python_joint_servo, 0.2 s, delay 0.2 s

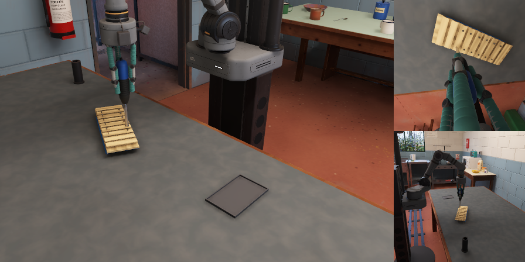R joints -47 60 21 103 -18 66 -71, 508 33 185, 0 0 -100, 63 -78 0, 34. Torso joints 709. Base. Camera 1081 915 612, -62 -61 -49, -71 71 1
arm.servo_j([-0.813, 1.050, 0.367, 1.796, -0.306, 1.146, -1.233])
arm.gripper.move(0.034)
torso.move(0.709)
base.move(0.000, 0.000, 0.000)

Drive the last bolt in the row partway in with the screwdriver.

arm.servo_j([-0.799, 1.024, 0.388, 1.758, -0.311, 1.165, -1.228])
arm.gripper.move(0.020)
